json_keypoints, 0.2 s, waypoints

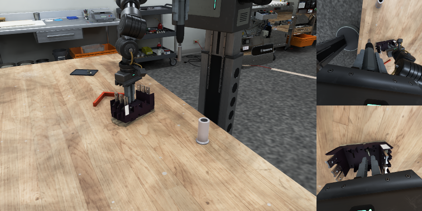R 600 0 92, 0 0 -100, 99 14 0, 12. L 438 119 403, 0 1 -100, 92 -38 -1, 29. Base. Camera 1236 738 540, -66 -61 -44, -67 74 -1
{"right": {"points": [599.9, -0.5, 212.1, 583.7, -2.6, 92.1, 615.4, 2.1, 92.0]}, "left": {"points": [438.0, 118.8, 522.6, 460.0, 110.0, 402.5, 415.0, 128.8, 402.8]}, "base": [0.0, 0.0, 0.000]}

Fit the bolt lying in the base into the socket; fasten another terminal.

{"right": {"points": [599.8, -0.5, 206.1, 583.7, -2.6, 86.1, 615.4, 2.1, 86.0]}, "left": {"points": [437.9, 118.4, 523.4, 446.6, 115.2, 403.3, 428.1, 122.8, 403.4]}, "base": [-0.2, 0.0, 0.000]}
